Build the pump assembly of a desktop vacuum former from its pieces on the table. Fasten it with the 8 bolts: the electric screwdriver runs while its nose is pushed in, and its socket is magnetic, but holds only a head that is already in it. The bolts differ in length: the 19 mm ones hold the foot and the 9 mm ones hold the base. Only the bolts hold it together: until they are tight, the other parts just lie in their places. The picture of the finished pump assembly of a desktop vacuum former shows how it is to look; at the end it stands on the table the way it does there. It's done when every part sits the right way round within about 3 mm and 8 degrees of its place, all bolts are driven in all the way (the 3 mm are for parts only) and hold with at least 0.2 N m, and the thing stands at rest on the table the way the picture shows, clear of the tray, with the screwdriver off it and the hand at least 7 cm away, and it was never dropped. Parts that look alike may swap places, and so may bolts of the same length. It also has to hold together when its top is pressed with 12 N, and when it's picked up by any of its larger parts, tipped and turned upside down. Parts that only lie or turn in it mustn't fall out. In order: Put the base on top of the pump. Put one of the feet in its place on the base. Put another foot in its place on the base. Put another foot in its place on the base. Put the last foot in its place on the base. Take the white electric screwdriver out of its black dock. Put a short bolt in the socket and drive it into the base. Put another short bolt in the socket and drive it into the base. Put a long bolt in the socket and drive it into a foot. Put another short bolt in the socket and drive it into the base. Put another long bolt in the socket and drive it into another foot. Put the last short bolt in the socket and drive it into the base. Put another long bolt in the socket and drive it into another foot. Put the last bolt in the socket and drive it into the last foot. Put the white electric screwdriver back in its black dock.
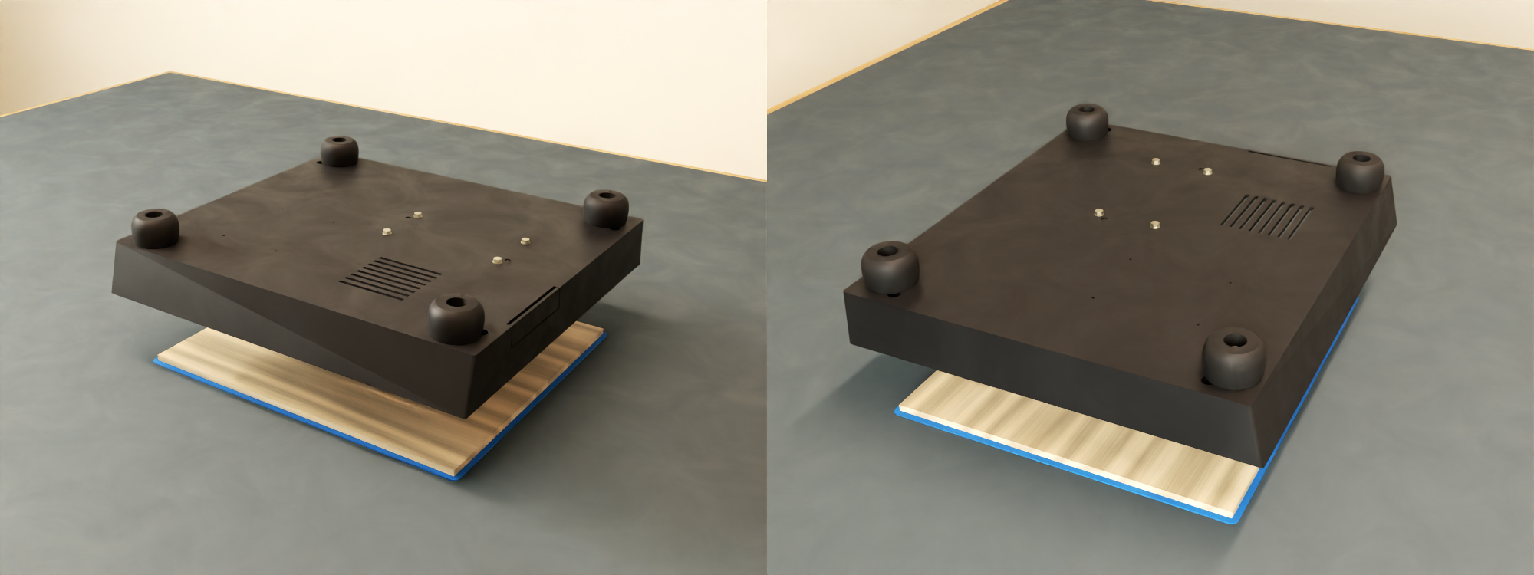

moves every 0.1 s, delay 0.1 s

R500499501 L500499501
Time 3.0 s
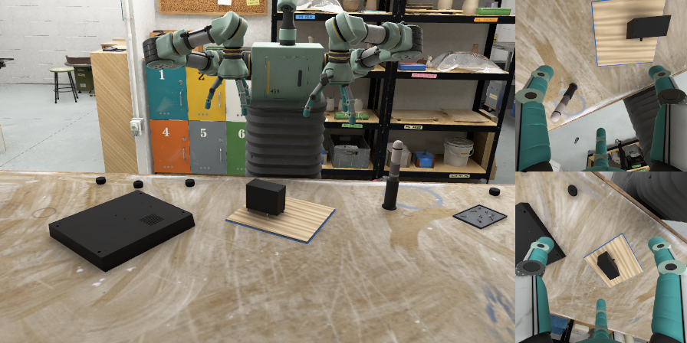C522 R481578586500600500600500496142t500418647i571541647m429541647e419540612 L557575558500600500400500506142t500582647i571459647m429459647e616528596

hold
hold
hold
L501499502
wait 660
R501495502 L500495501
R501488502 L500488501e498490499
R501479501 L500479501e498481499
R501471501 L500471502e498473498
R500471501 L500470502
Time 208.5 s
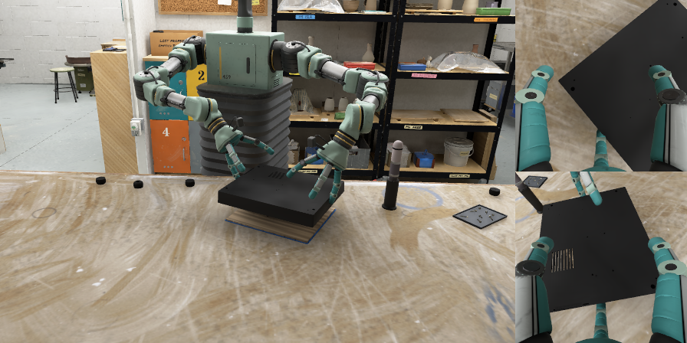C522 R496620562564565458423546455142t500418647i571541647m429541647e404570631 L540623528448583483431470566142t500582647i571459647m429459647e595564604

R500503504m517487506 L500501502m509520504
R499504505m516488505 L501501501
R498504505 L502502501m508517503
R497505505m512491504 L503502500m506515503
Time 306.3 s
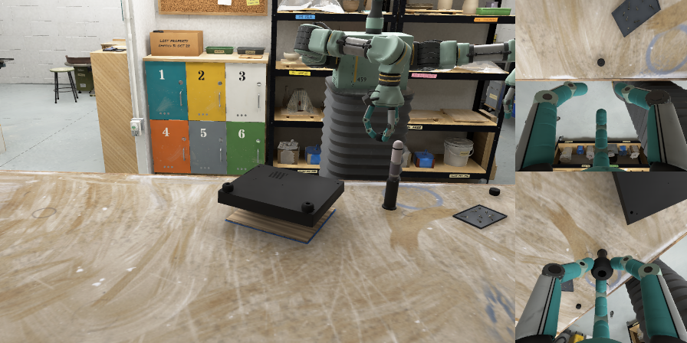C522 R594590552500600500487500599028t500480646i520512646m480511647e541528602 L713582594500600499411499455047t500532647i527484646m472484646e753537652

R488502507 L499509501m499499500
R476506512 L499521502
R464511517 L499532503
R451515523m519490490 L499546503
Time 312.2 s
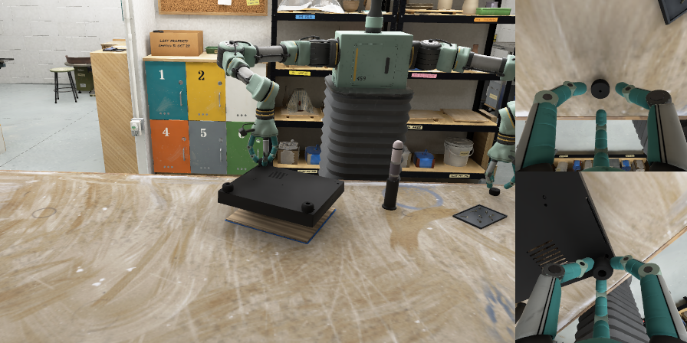C522 R507626592500600499487501599028t500480646i520512646m481511646e475547653 L713646596499600499411499455050t500533647i528483647m471483646e751557648

R500503501500500498500
R500504501
R500503500
R500501500500500500500
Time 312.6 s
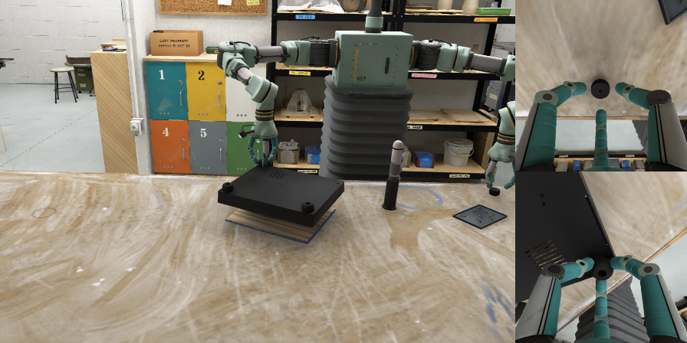C522 R507628592501600499487501599028t500480646i520512646m481511646e475547653 L713646596499600499411499455050t500533647i528483647m471483646e751557648

hold
R500499501
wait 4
Ri483490491
hold
hold
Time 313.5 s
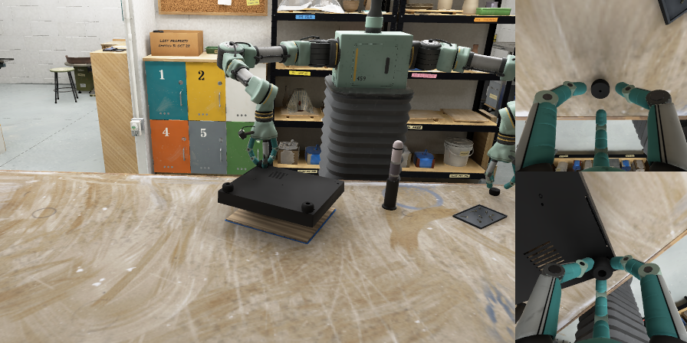C522 R507628592501600499487501599028t500480646i520512646m481511646e475547653 L713646596499600499411499455050t500533647i528483647m471483646e751557648

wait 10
Rm517488490
hold
hold
hold
Rm518489491
hold
hold
hold
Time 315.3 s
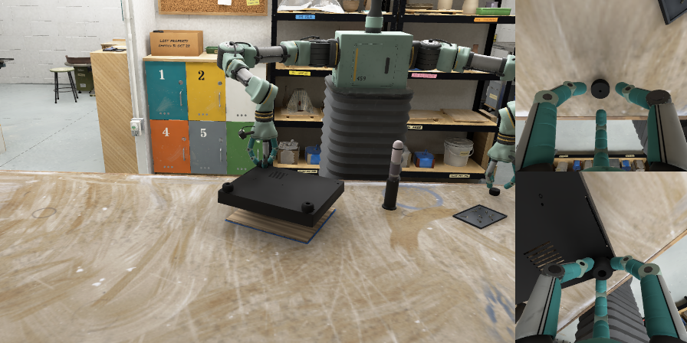C522 R507628592501600499487501599028t500480646i520512646m480511646e475547653 L713646596499600499411499455050t500533647i528483647m471483646e751557648

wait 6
Rt500512494i487491494m515491493 L500499501
Rt500505498i495496498m506496498 L500502501
Rt500499500i501500500m499500500 L501506501
Rt500498500i502501500m498501500 L501512501
Rt500497500i502502500m497502500 L501516501
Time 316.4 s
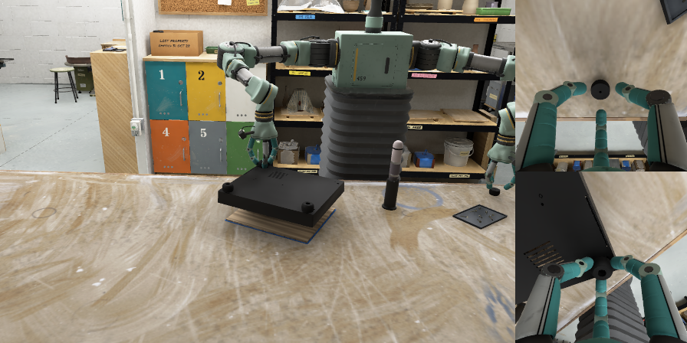C522 R507628592501600499487501599031t500478647i521513646m479512647e475547653 L713647596499600499411499455050t500533647i528483647m471483646e751557648

Rt500496500i503502500m497502500 L501516501
Rt500491500i507504500m494504500 L501514501t500496499i496503499m503501500
Ri505502500m495503500 Lt500494499i495503499m504502500
Rt500495500 L500504501t500495500i495503500
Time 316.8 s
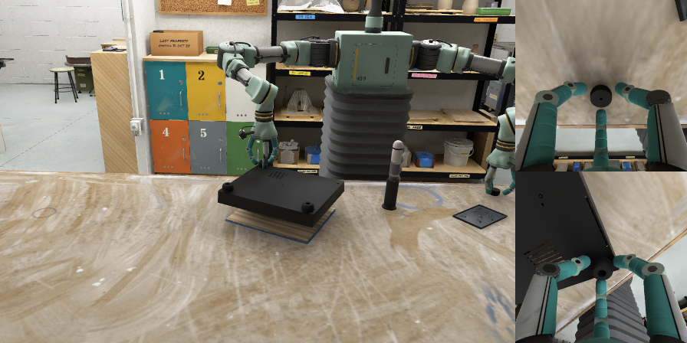C522 R507628592501600499487501599043t500471647i526516646m475515647e475547653 L713652596499600499411499455047t500531647i527484647m472484646e750559646

Lt500496500i496503500m504502500
Lt500496500i496502500m504502500
Lt500495500i496503500m504502500
Lt500496500i496502500m504503500
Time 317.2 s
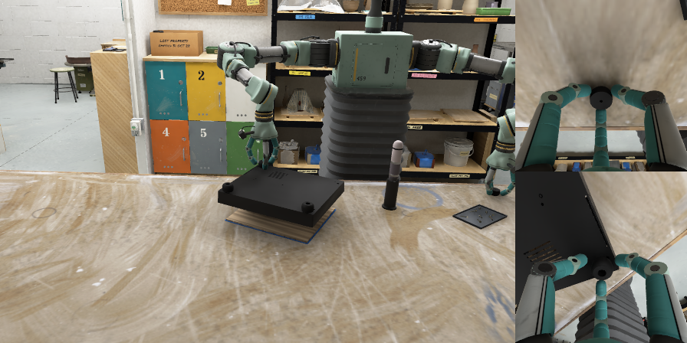C522 R507628592501600499487501599048t500468647i528516646m472516647e475547653 L713653596499600499411499455035t500525646i522487647m477486646e750560646

Lt500501500i498501500m504503500
Lt500501500i500500499m504503500
R500495501 Lt500496499i496503498m503502499
R501489501t500499500i501501501m499501500 Lt500490497i488507495m510505495
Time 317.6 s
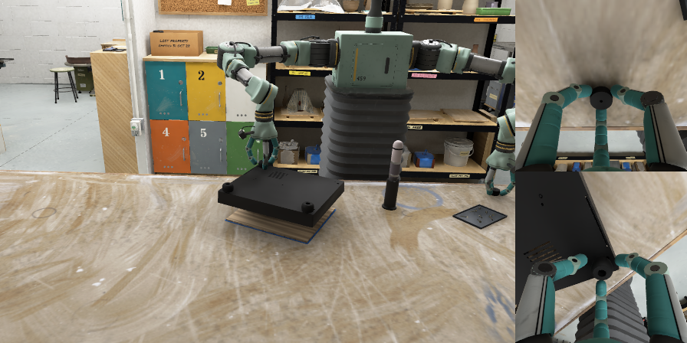C522 R507628592501600499487501599048t500468647i528516646m472516647e475547653 L713653596499600499411499455032t500525647i521488647m479488647e750560646

R504480501500500498500 Lt500484494i481511491m517509491
R509472502500500495500i501500500 Lt500484493i480511490m518511490
R523472502500500487500 Lm518510490
R539476503499500478500
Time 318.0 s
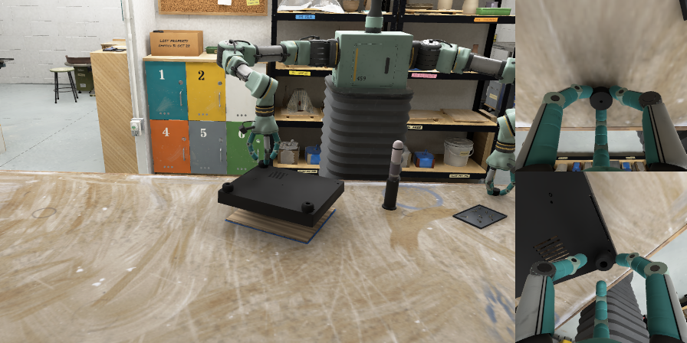C522 R509623592504600499487502599050t500467647i529516647m472517647e475546654 L713653596499600499411499455029t500522646i519488646m481489646e750560646

R553480503499500471500
R560481502499500467500
R563481502499500465500 L500496501
R564482503499500464500 L500491501
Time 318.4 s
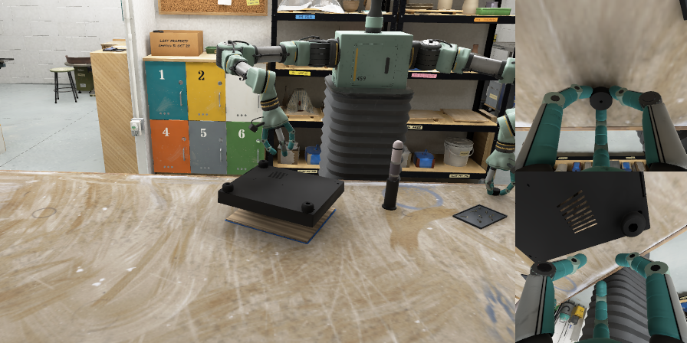C522 R525616593533594498488506599050t500467647i529516646m471517647e474547656 L713653596499600499411499455028t500522646i519488646m481489646e750560646

R564482503499500464500 L500483501
R563483503498500464500e502516497 L500477501
R564483503498500464500 L500477501m518510491
R564483503498501463500 L500480501
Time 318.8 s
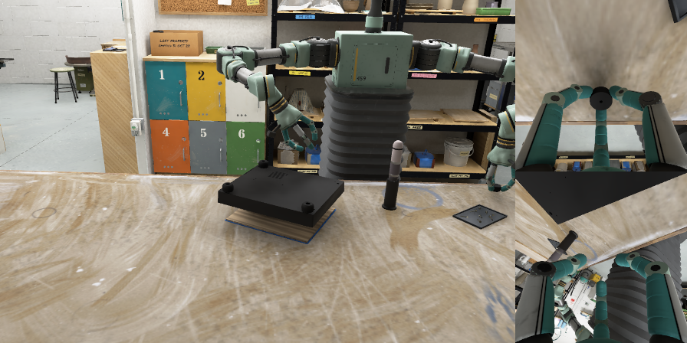C522 R544611593563578498490511599050t500467647i529516646m471517647e474552656 L713649596499600499411499455028t500522646i519488646m481489646e751558647

R565484503499501463500
R565485503499501463500 L500493501
R565485503499501464500
R565485503498501465500e517546482
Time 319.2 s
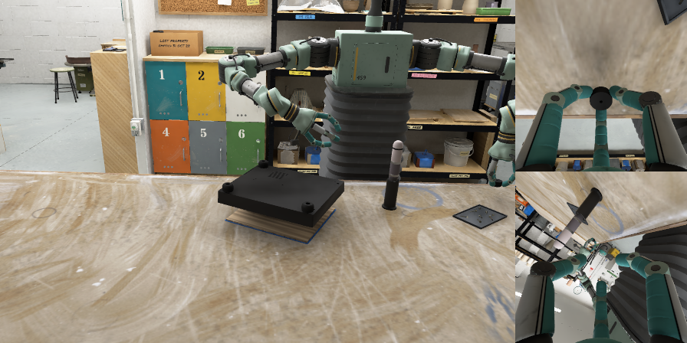C522 R568604594590544496496516599050t500467647i529516646m471517647e476559654 L713644596499600499411499455028t500522646i519488646m481489646e751556648

R559486503498501468500
R552488503499501472500 Lm518509491
R539490502499501478500
R527492502500501484500
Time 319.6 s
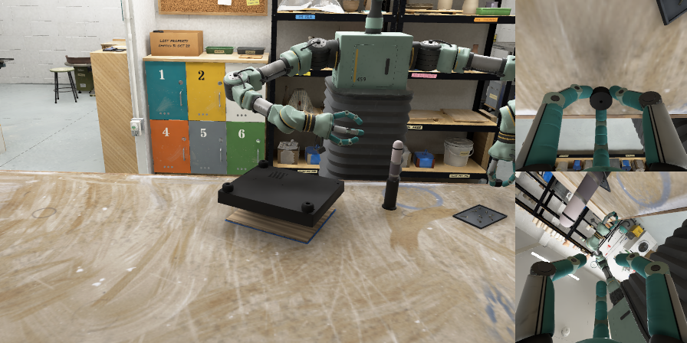C522 R587599594599511496502517598050t500467647i529516646m471517647e481574649 L713644596499600499411499455028t500522646i519488646m481489646e752557649

R515495501
R507497502
hold
hold
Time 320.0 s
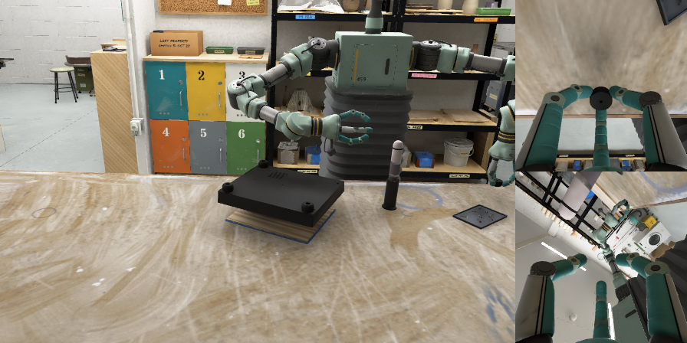C522 R592598594600501495505517598050t500467647i529516646m471517647e485581647 L713644596499600499411499455028t500522646i519488646m481489646e752557649

hold
hold
Li480511490
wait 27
Rt500499500i501501500m499500500
L496497501500500502500
R500499501 L490494500500500504500i480510489m517508492
R501499501 L480489500500501509500
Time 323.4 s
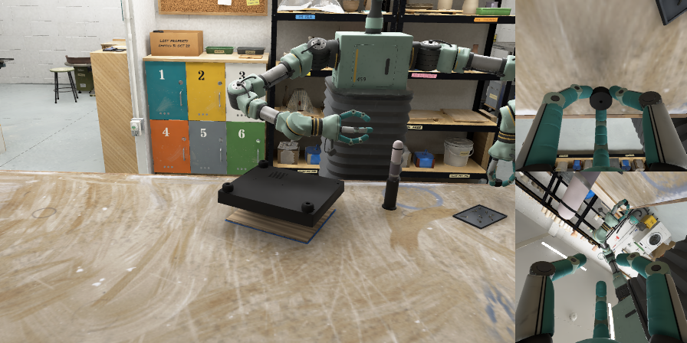C522 R592598594600501495505517598051t500467647i529517646m471517647e485581647 L713644596499600499411499455028t500522646i519488646m481489646e752557649

R502499501 L469483500500502514500e499496498
R503499501 L456478500500502520500
R503499501 L447474500500503525500m518509491
R504499501 L441472499500503528500
